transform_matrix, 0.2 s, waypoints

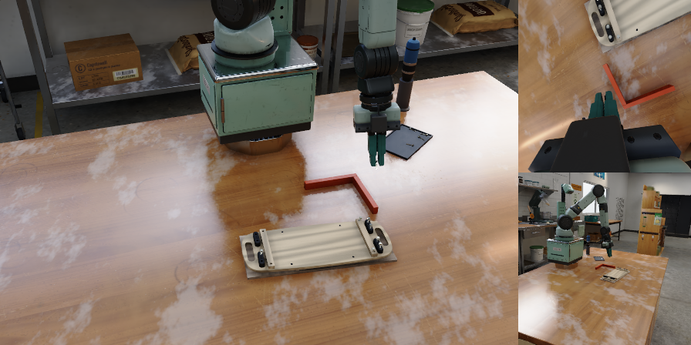R 333 180 866, 25 2 -97, -34 -94 -11, 6. Camera 1178 -361 1541, -77 24 -59, 30 95 0
matrix: 0.907 -0.336 0.252 0.333 -0.353 -0.935 0.024 0.180 0.227 -0.111 -0.967 0.866; gripper: 0.006

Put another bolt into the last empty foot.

matrix: 0.870 -0.466 0.160 0.352 -0.477 -0.878 0.036 0.140 0.124 -0.108 -0.986 0.867; gripper: 0.004
